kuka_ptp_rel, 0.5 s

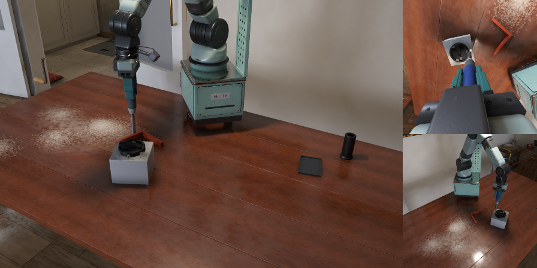R joints -36 26 8 106 -4 48 63, 341 277 283, 0 0 -100, -30 -95 0, 30. Camera 419 1519 820, -21 -85 -49, -97 24 1

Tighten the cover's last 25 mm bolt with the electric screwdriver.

PTP_REL {A1 -3.82, A2 8.33, A3 -0.03, A4 -15.98, A5 -0.72, A6 7.80, A7 2.96}
GRIP(0.0)
